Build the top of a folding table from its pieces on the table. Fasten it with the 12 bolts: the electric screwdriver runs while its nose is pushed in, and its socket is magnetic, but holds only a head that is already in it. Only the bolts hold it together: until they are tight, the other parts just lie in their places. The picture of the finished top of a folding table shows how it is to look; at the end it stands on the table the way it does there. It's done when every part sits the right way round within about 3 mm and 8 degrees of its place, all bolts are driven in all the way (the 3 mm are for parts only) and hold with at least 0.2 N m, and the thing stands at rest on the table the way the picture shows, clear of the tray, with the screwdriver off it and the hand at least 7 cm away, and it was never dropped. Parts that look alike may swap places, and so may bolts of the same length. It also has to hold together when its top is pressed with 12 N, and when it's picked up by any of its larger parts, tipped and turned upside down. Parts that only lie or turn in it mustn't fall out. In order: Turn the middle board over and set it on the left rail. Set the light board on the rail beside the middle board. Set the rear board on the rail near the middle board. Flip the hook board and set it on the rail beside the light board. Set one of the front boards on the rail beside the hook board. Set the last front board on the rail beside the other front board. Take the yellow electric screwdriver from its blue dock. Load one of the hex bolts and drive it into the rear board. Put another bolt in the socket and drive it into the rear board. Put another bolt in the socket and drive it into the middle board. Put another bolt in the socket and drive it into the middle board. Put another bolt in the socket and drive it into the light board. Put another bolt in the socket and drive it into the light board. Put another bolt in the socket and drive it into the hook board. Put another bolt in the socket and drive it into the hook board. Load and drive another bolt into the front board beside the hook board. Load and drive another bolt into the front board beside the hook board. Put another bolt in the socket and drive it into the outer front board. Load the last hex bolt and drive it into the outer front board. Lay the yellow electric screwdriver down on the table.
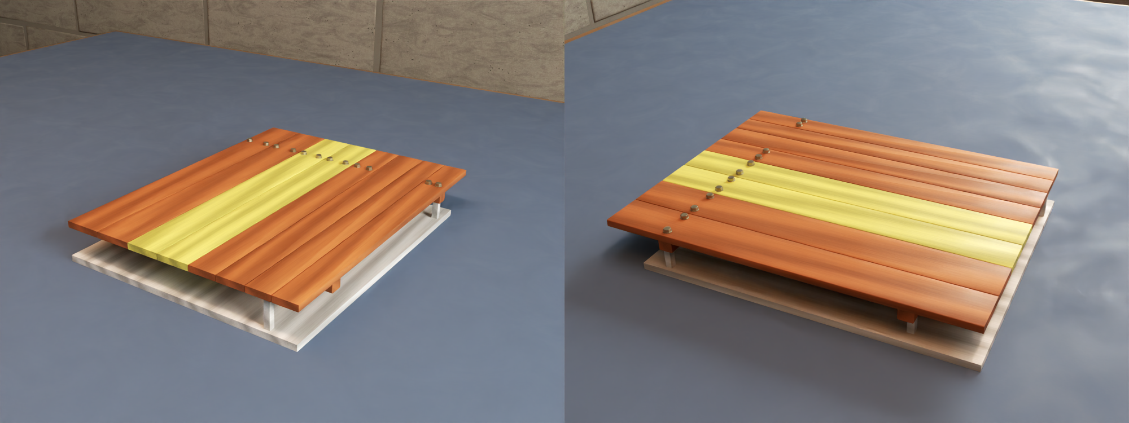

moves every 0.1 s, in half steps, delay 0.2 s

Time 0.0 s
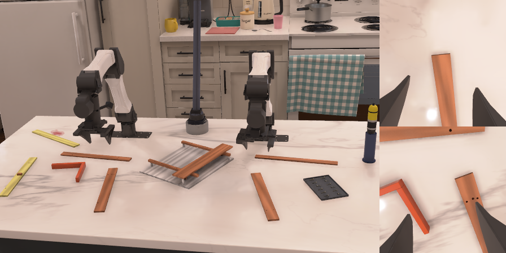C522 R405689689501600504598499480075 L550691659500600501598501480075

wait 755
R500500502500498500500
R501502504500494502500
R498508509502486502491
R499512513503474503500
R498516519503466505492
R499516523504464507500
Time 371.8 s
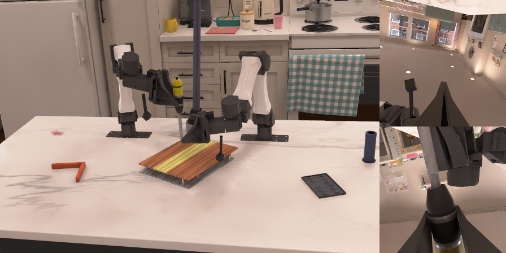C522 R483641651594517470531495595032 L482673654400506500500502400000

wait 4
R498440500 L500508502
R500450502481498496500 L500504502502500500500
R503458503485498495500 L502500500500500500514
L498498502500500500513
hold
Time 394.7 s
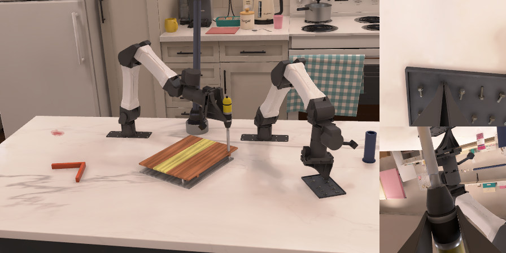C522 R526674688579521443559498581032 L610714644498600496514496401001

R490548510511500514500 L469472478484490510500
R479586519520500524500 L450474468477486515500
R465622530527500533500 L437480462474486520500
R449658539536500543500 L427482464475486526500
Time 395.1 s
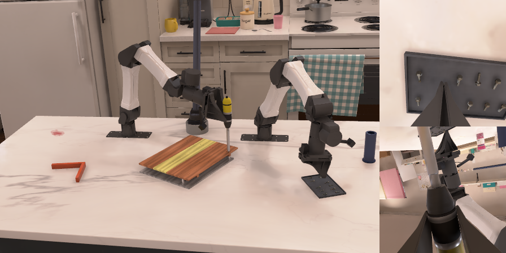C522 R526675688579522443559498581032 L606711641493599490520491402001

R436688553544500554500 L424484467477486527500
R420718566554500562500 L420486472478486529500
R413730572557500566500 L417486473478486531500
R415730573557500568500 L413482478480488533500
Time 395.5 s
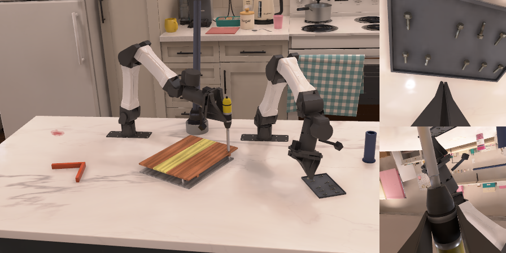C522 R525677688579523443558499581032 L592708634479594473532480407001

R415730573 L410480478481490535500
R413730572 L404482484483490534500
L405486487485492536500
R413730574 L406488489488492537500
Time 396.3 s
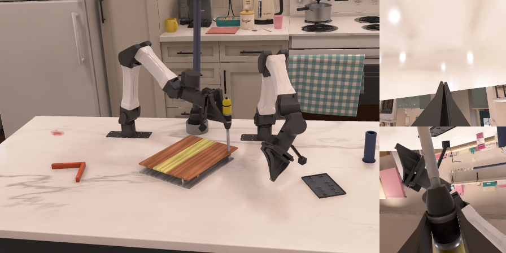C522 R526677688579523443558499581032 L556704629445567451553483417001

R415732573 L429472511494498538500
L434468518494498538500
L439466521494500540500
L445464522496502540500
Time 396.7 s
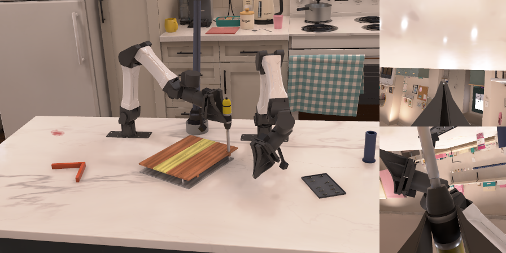C522 R526678688579523443558499581032 L541700630431549446559495419001

R416734575 L450458525496504540500
R418734575 L451452531498506539500
L457450536498510537500
R415734573 L461452545499512535500
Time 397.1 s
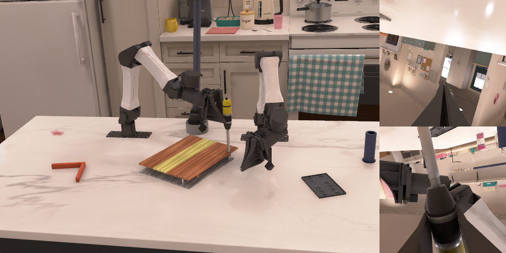C522 R526678688579523443559499581032 L531693635420527446558509419001

L470460543500512529500
R418734575 L481470535502512520500
L492482520501508512500
L495490513
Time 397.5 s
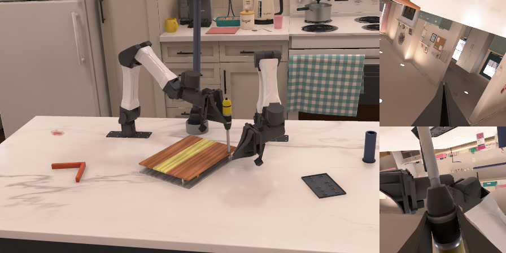C522 R525678688579523443558499581032 L524685642413509452549522415001

hold
hold
hold
R417734573
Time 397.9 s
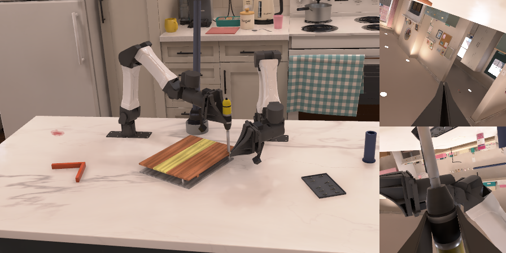C522 R526678688579523443558499581032 L524684644411506454546524414001

R417736573
hold
hold
R415736573
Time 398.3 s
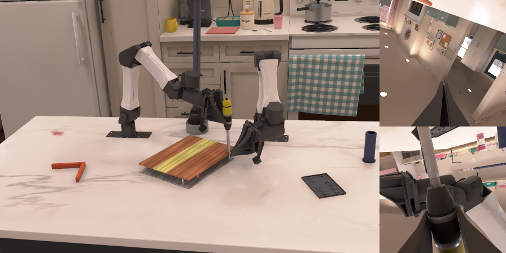C522 R526678688579523443558499581032 L524684644411506454546524414001

hold
R418736577
hold
hold
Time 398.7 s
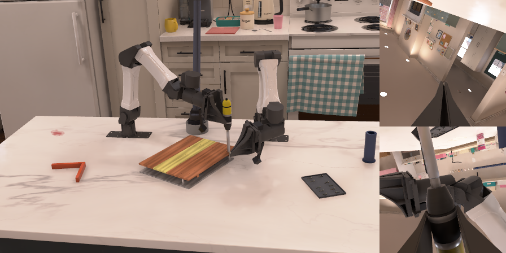C522 R525678688579523443558499581032 L524684644411506454546524414001

hold
hold
R418736575
hold
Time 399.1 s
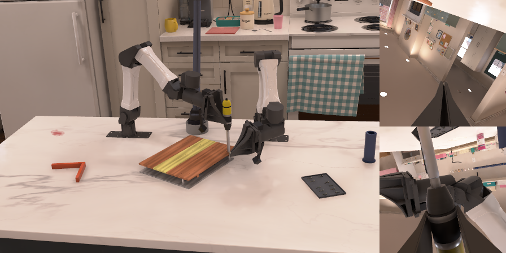C522 R526679688579523443558499581032 L524684644411506454546524414001

R425720569555500564500
R441692558546500554500
R455662546540500545500
R469632535532500534500
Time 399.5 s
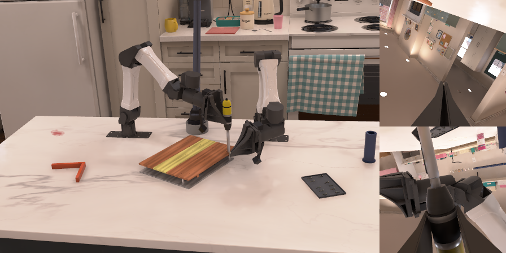C522 R526678688579523443559499581032 L524684644411506454546524414001

R481600525522500526500
R491564516514500516500
R497532507508498507500
R502506500502498500500
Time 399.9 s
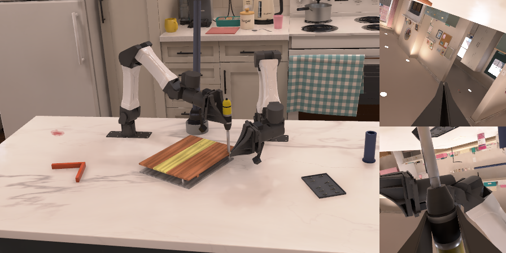C522 R526677688579521442559499581032 L524684644411506454546524414001

R505492497497498497500
R508494498497498497500
R508494498
hold
hold
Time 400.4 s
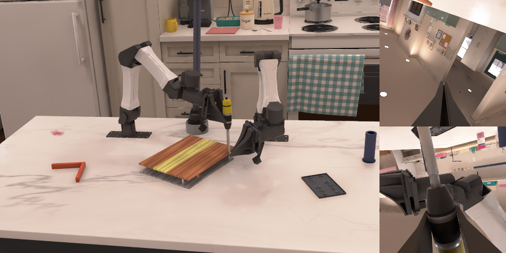C522 R526676688579520442559498581032 L524684644411506454546524414001

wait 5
R507492494
R504490491503500497500
R505488485509500496500
R505490474516500499500
R507490468522500499500
R510490461529500500500
R509490457531500500500
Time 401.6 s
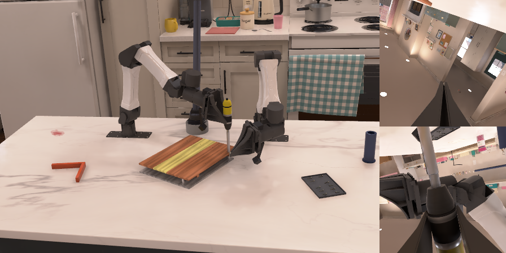C522 R526676687579523444559494580032 L524684644411506454546524414001

R511486455530500496500
R513480456525502495500
R516472458523502491500
R518462461514500489500
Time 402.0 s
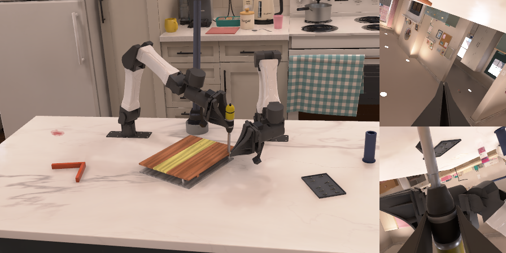C522 R527677680578539452559477577032 L524684644411506454546524414001

R520444469503498483500
R522430479490498482500
R521430485486498481500
R517436482486500483500
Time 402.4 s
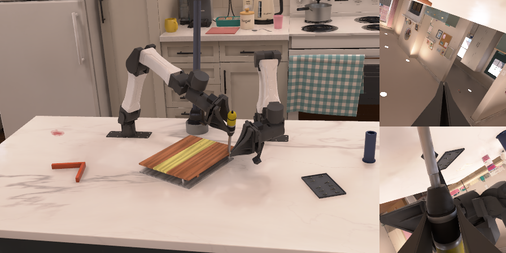C522 R527678674577548458560465572032 L524684644411506454546524414001

hold
hold
hold
hold
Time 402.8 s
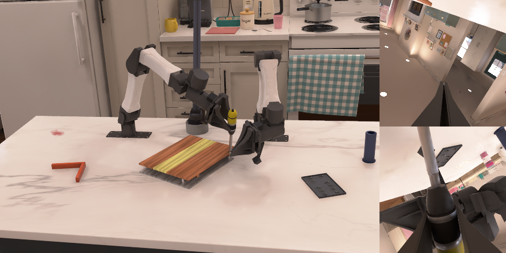C522 R528676674578546458559464572032 L524684644411506454546524414001

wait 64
R514438487
R514430487485500485500
R510412479481500486500
R498390462474504485500
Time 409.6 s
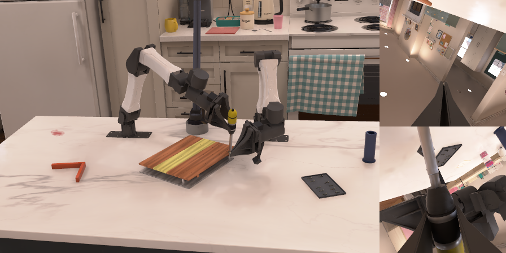C522 R528675674578546458559464572032 L524684644411506454546524414001

R492370444466508485500
R483360428458510484500
R474354418452512484500
R470354414450512486500
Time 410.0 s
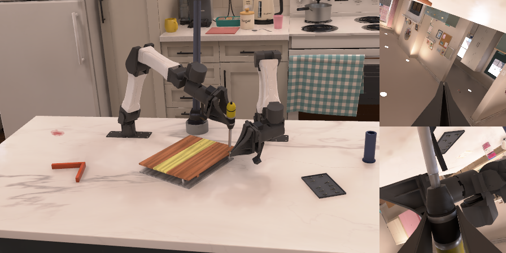C522 R526669670577543454561469573032 L524684644411506454546524414001

R477360411450512488500
R490370406448510488500
R502396414450508488500
R508424431459506488500
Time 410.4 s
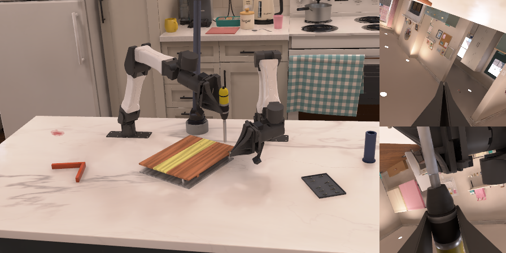C522 R520651652573529438567486573032 L524684644411506454546524414001

R509442455467504491500
R505446474
R497440484
hold
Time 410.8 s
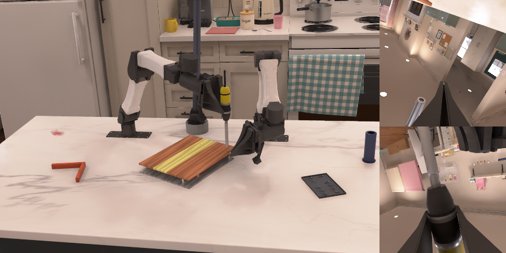C522 R521650642571521433569498572032 L524684644411506454546524414001

hold
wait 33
L493494504505500505500
L485488507514500509500
R503430493 L486490511523502513500
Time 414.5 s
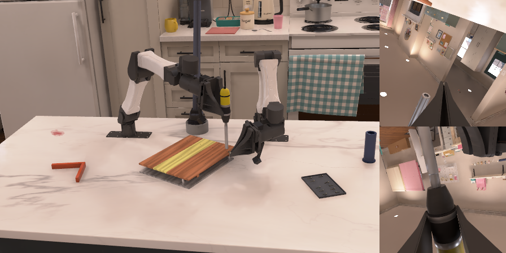C522 R521650641571520432569498572032 L524684644411506454546524414001

L489492515526502515500
L494490509519502510500
L497488505
R502432491 L497486505
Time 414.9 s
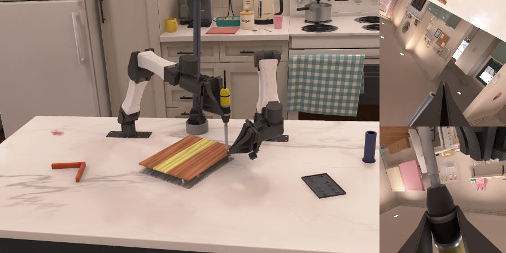C522 R521650641571520432569498572032 L522682646411505455543541419001

R502434491 L498482502
R503436493481500488500 L500484502
R503442493 L503488503
R501448494486500491500 L498490500
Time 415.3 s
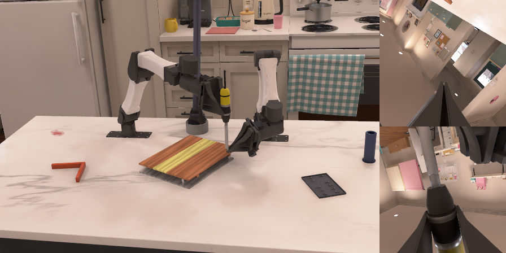C522 R521650641571519432569498572032 L522681647411506456542543420001

R501450494 L491490496496500501500
R501450494 L495490497
R501452494486500493500 L505490503
R501454494 L503490503494500501500
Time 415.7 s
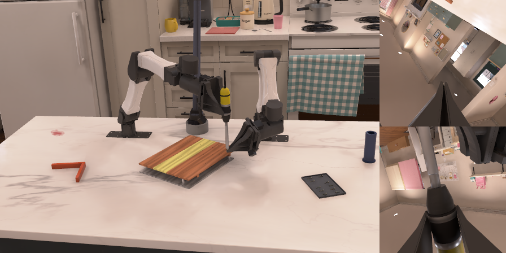C522 R521650641571519432569498572032 L521681647411506456542543420001

R498456492488500492500 L491488504
R501458494 L493488504
R501462494 L497490507
R499464494489502494500 L499490504485502495500
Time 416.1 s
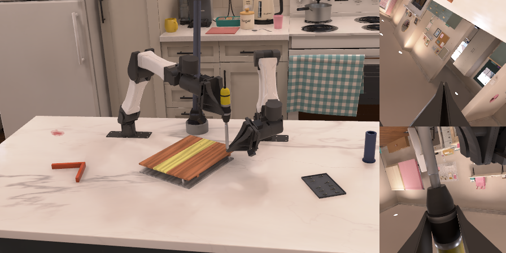C522 R521650641571520433569498572032 L521680647411505455543543420001

R501464494 L496488501471502488500
L500486498462502484500
L502486498459502482500
R498462492489498494500 L502486500462504486500
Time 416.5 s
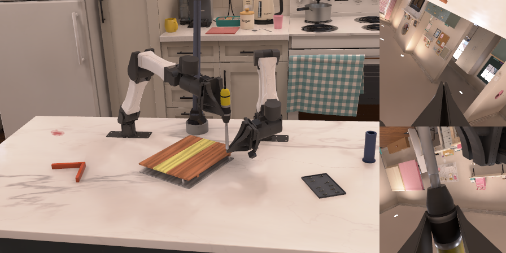C522 R521651641571520433569498572032 L521681647411506454545532417001

R499462494489496494500 L500484500469506488500
R501462494489494494500 L498484498471508490500
R501464494489494494500 L497482497474510491500
R501460494488492492500 L499484494480512494500
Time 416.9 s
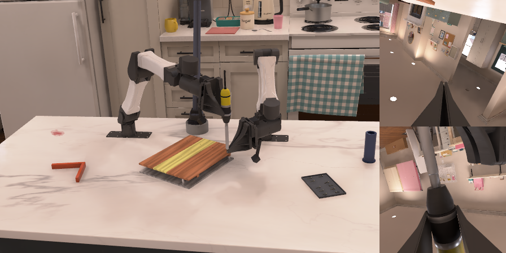C522 R521651641572520434568498574032 L521681647411506455545511412001

R499460494488488492500 L499486494487514497500
R501462494489494494500 L499486494492506500500
R503464493489506494500 L497484497492494502500
R498464492489518494500 L498482500493484504500
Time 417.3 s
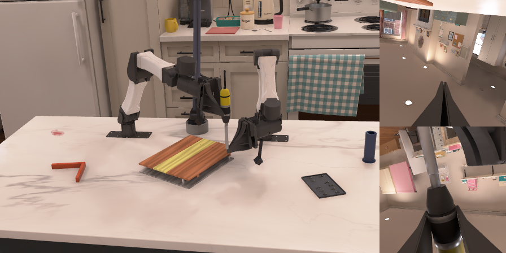C522 R521651641576520439563497578032 L522681646409506460540502408001

R496466491489522494500 L502482502493480504500
R496464493489522496500 L499478504493480504500
R494460491489524496500 L497474503491480504500
R492458490489524494500 L494470501491482504500
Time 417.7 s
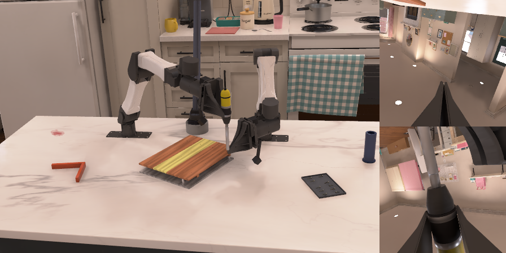C522 R522651641570520432570497571032 L522682646414506450550503414001

R492456490489524494500 L495470497489484504500
R492458491489514494500 L497474497
R494456493489500494500 L503480495490506500500
R500442498486494491500 L503488497494512499500
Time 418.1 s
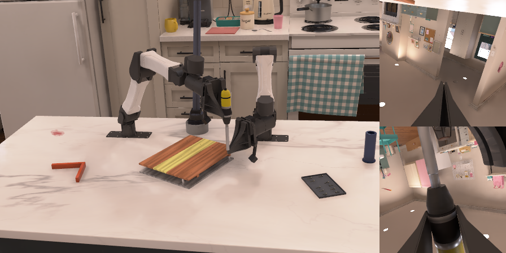C522 R521652641560521423579498561032 L522681646421505439562504421001

R499424496481498488500 L498496498498508500500
R499410494476500485500 L498504498502502500500
R498400492474500483500 L504510499506500499500
R499396494473500481500 L504512499
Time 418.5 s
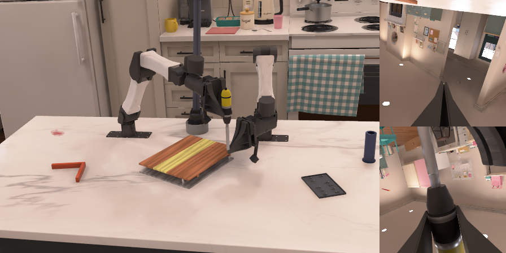C522 R522651641562520424578498563032 L522681646419505442558503419001

R499396494 L500514502
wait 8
R501404496476500483500 L502508502504500499500
R503418497480500484500 L502502502500500500515
R501422494481500486500 L502502502500500500512
L502502502
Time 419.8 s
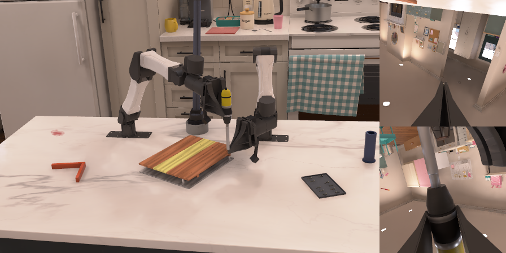C522 R522651641562520424577498563032 L523681646419505442559503419001

hold
R501422496
hold
hold
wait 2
